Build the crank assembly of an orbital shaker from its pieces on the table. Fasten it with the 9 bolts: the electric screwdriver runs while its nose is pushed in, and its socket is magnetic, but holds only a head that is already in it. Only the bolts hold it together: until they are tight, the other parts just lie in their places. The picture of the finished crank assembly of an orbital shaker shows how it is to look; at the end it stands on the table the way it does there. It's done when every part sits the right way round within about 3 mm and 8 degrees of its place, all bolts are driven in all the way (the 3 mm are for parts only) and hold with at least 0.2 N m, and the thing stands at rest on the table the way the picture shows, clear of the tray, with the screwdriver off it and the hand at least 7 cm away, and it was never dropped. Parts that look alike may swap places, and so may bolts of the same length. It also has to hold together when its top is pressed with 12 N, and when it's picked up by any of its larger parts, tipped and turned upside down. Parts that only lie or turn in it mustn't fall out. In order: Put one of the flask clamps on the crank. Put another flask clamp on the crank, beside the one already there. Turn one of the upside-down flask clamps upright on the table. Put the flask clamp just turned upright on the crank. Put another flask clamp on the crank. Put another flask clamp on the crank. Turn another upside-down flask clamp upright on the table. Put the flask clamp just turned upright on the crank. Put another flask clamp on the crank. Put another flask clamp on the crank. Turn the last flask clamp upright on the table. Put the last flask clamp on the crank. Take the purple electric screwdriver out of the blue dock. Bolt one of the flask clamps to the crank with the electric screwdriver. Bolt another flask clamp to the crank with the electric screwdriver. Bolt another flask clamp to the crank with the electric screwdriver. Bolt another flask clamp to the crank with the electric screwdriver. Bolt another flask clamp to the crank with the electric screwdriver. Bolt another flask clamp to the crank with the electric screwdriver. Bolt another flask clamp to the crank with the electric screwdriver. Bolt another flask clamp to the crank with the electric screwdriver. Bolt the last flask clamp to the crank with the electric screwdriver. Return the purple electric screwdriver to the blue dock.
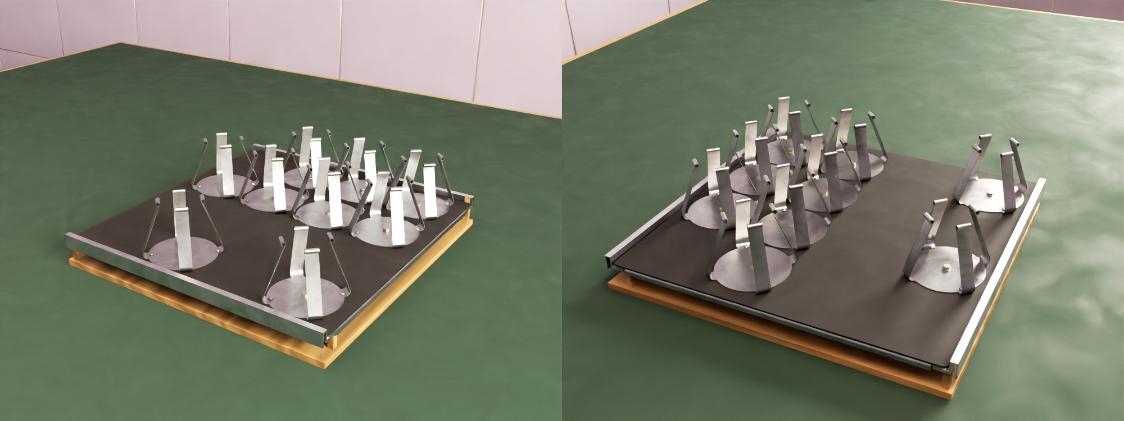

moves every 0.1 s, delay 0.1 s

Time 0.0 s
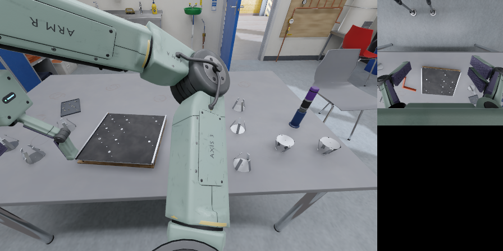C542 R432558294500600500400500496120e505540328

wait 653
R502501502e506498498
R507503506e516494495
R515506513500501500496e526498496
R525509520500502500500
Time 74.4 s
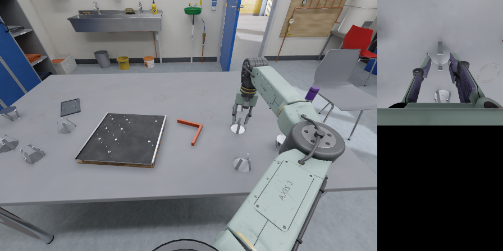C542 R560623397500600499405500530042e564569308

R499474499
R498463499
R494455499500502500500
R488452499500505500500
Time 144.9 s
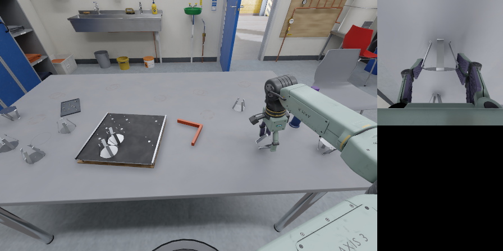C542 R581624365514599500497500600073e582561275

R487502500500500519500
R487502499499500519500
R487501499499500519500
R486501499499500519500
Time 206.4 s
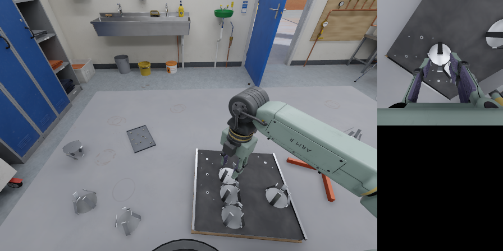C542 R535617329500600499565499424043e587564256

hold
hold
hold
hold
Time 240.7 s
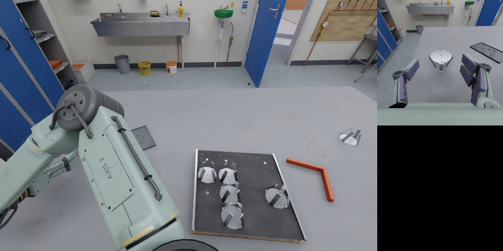C542 R384620342503529596600500496093e450553318

R501509505
hold
hold
hold
R500501500
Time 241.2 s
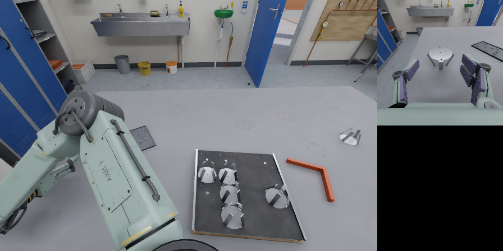C542 R384624343503528596600500497093e449556319

hold
hold
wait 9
R500500502
R501502508501499500500
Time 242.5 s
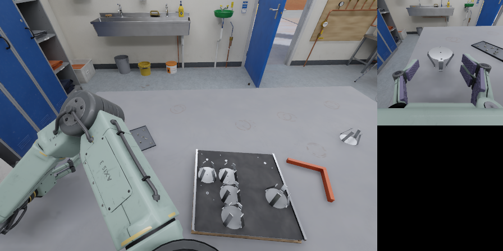C542 R384624343503528596600500497093e449556319

R501505515
R501507521500499500500
R502508523499498500500
R502506519
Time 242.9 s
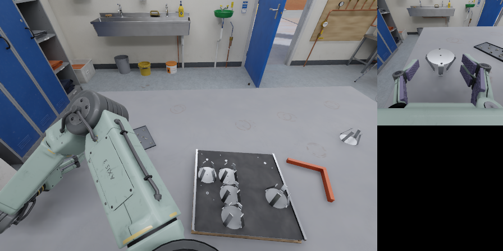C542 R385626350502527596600500498093e451557320

R501504513500499500500
R500502507
R500501504
hold
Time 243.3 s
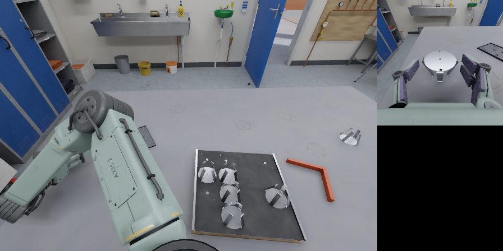C542 R385628355501527596600500499093e453558322

R500500501
R500500500500500500473
hold
hold
hold
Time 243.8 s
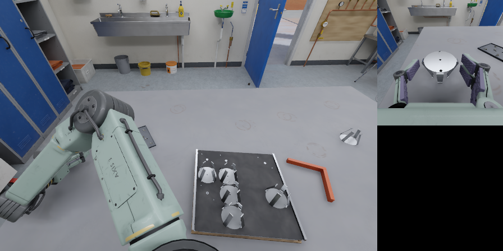C542 R385628356501527596600500499087e453558322

hold
hold
hold
hold
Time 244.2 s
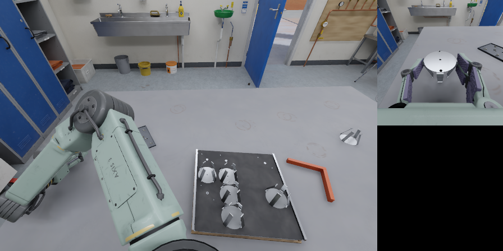C542 R385628356501527596600500499074e453558322

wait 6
R500499500
R501495500498500500500
R503491500495500500500
R507492499490500500500
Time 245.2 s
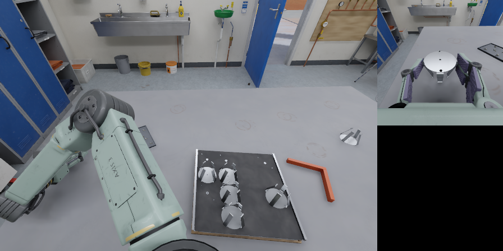C542 R385627356501528596600500499073e454557322

R511495497485500500500
R512496496482500500500
R512497496482500500500e533499513
R512497497481500500500
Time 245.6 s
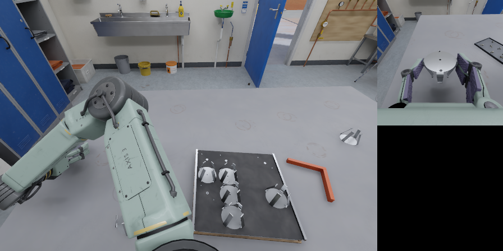C542 R389624355501547588600500499073e464551325

R514499498481501500500
R513498497481501500500
R513499497481500500500
R513500497481500500500
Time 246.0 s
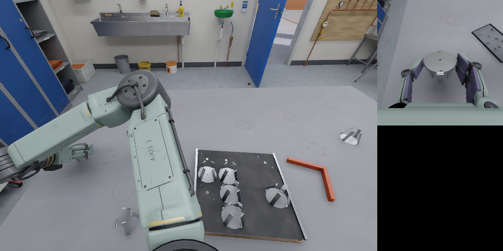C542 R395623353501569572600500498073e477551330

R513501496481500500500
R514502496480500500500
R514503497481500500500
R514503497481501500500
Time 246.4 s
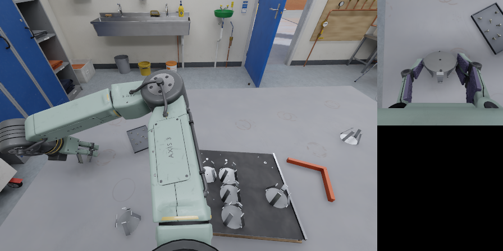C542 R401623351501587549600500499073e488552332

R514503496481501500500
R513503497481500500500
R513503496481500500500
R514503496481500500500
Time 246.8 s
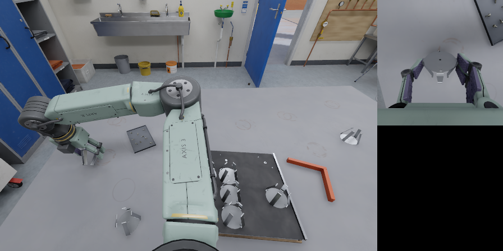C542 R406624350501597523600500498073e496557334

R514502495481500500500e512511503
R514502496480500500500
R513501495480501500500
R513501495481501500500
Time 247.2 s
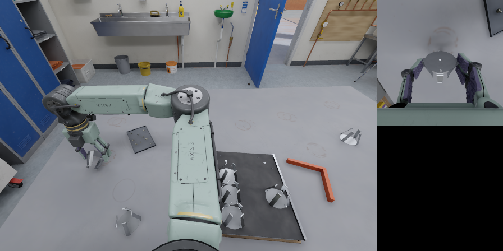C542 R412626348500600495600500498073e501564336

R513500495481500500500
R514500494481500500500
R513501494481500501500
R513501494481500501500
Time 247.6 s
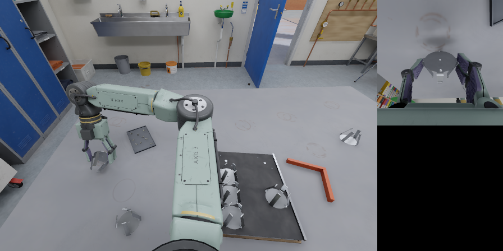C542 R418626345500594467600500497073e504571337

R513501494481500500500
R513502493481500500500
R513503492481500500500
R513504492481500500500e500515500
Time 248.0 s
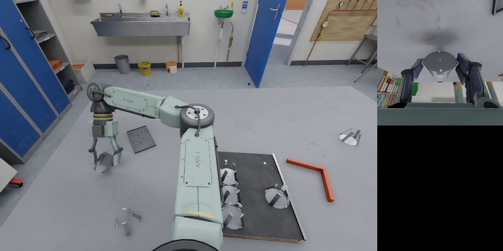C542 R424627343498581442600500497073e505579337

R513505493481500500500e499508500
R512504493482500500500e499506500
R510502494485500500500
R507502495489500500500e499507500
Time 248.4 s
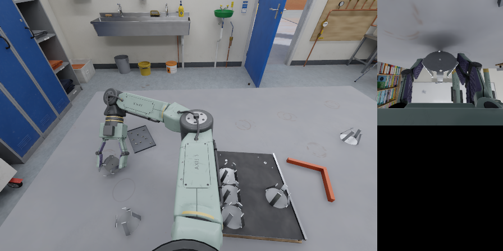C542 R429628339498562422600500497073e505582337

R504501498493500500500
R502501499
hold
hold
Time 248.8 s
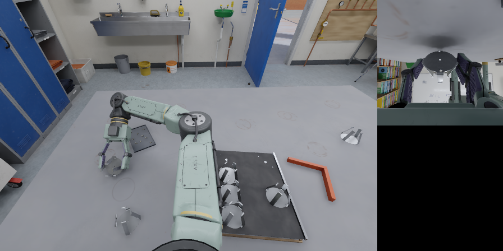C542 R431628338498553415600500497073e505584337

hold
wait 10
R500501500500500500509
R500503500
R500505500503500500500
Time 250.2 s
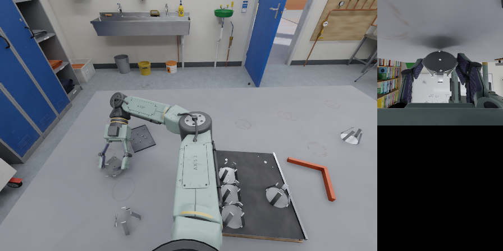C542 R431628338498553415600500497074e505584337

R500504500510500500500
R501503501516500500500
R501502501517500500500
R500502501517500499500
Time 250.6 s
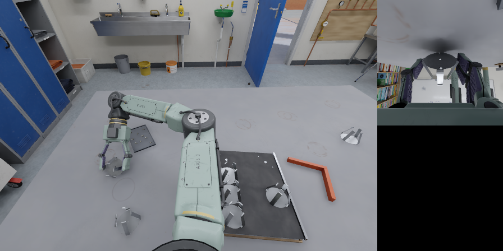C542 R431629338498563423600500497074e508581337

R500502501517500499500
R500503501517500500500
R500503500517500500500
R500503500517500500500
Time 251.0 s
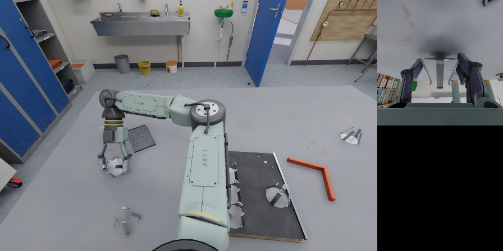C542 R431631338498581441600500497075e514573336

R500503500517500499500
R501503501517500499500
R501504501517500499500
R500504500517500500500
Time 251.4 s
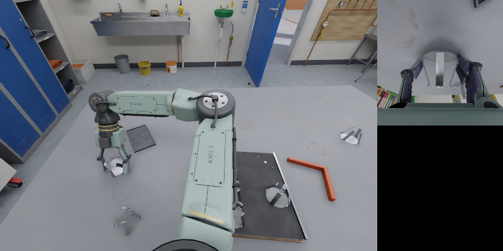C542 R431632339499593463600500497075e518564334

R499503499516500500500
R499503499516500500500
R500504499517500499500
R500504500514500499500
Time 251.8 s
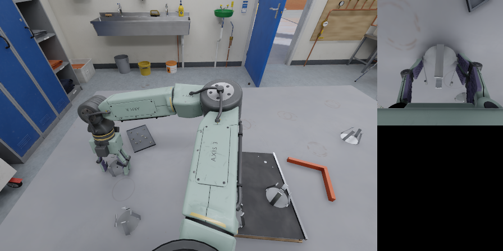C542 R431633339499599488600500497075e519556332

hold
hold
hold
hold
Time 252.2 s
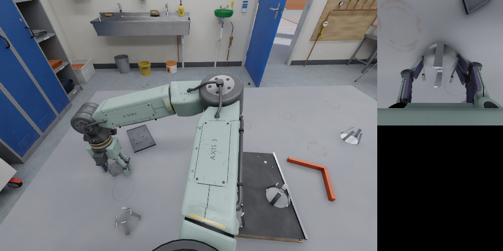C542 R431634339500600500600500497074e519552330

hold
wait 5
R500500500500500500514
R500500500500500500512
hold
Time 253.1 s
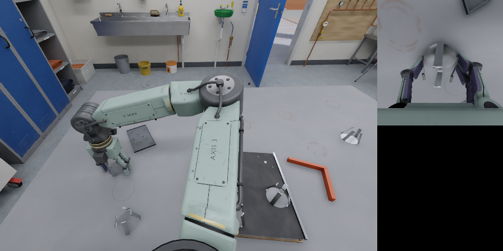C542 R431634339500600500600500497078e519552330

hold
R500498500
R500492502
R500486503501498500497
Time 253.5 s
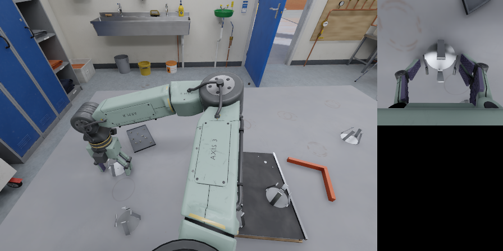C542 R431634339500600500600500497086e519552330

R501484504501492500500
R501486503500487500500
R501491502499483500500
R500496500500481500496
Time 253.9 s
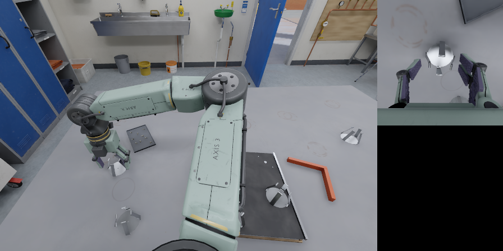C542 R431627340500600500599500510084e520550329

R500498500500481500500
R500497500500481500500
R500497500500481500497
R500497500500481500495
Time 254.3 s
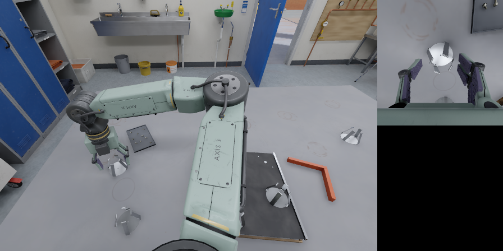C542 R431626340500600500592500539079e520551330

R500498500500481500500
R500498500500481500500
R500498500500481500500
R500497500500482500496
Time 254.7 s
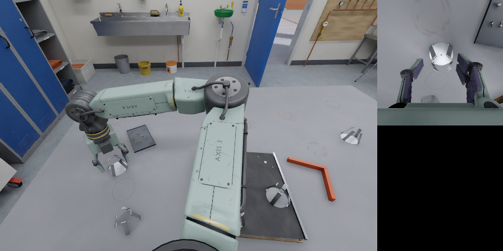C542 R431625340500600500577500563075e521553330

R500497500500481500500
R500498500500481500500
R500498500500481500500
R500497500500481500495
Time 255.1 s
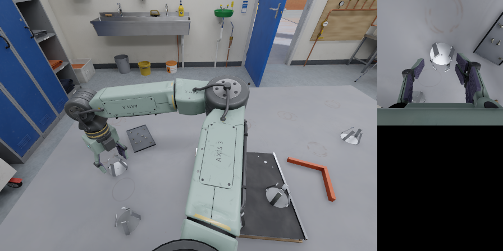C542 R431624340500600500557500582071e521554330

R500497500500481500500
R500497500500481500500
R500497500500481500500
R500497500500481500496
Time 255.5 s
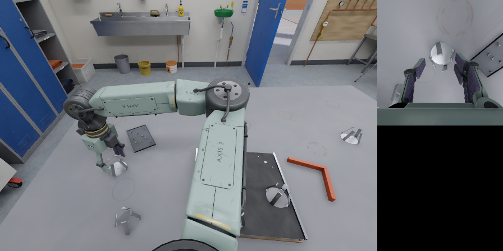C542 R431623340500600500531500595066e521556331

R500498500500482500500
R500499500500484500500
R500499500500489500500
R500499500500494500500
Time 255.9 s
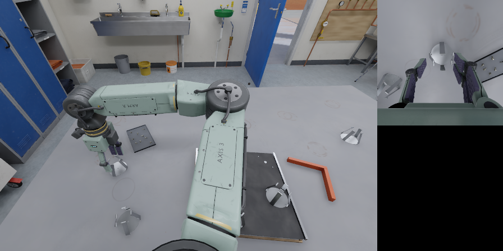C542 R431622340500600500506500600063e522557331

hold
hold
R500500500500500500500
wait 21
R500500501
R500501502
R501502503500501500500
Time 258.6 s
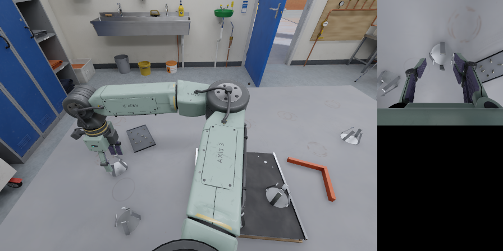C542 R431622340500600500503500600062e522557331

R501502503500502500500
R501502503
hold
hold
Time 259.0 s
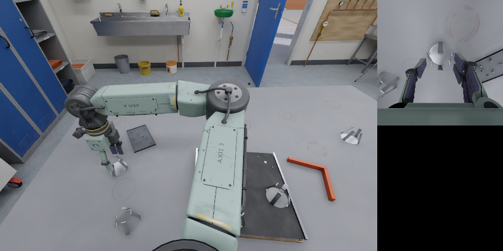C542 R432622341500600500505500600062e522558331

R500500500500501500474
hold
hold
hold
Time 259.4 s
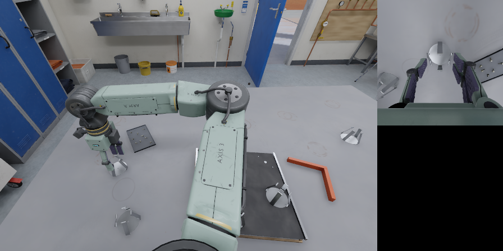C542 R432623341500600500506500600056e522558331

hold
hold
hold
hold
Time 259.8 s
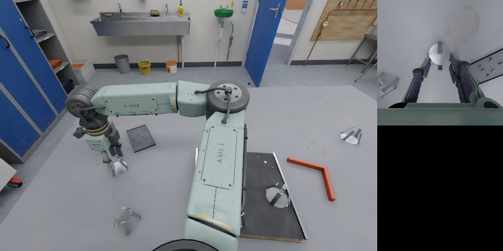C542 R432623341500600500506500600043e522558331

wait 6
R500497500
R500491500
R500481500
R499468499
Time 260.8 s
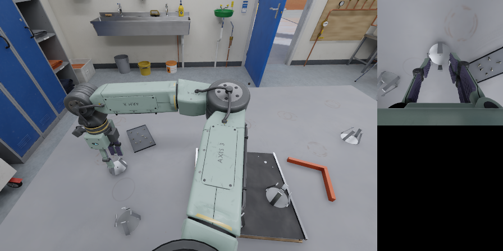C542 R432620341500600500506500600043e522557331

R501458500500501499500
R505453501500504499500
R511458501500509500500
R518472501500515500500
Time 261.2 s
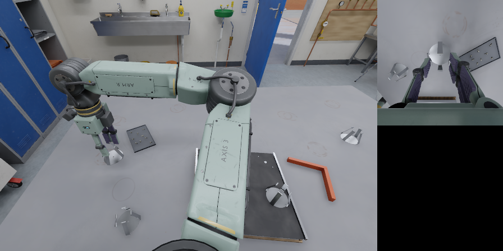C542 R433602342500600500510500600043e522549328

R522488501499518500500
R524496502499519500500e521497491
R524499503500518500500
R524500502500518499500e521500491
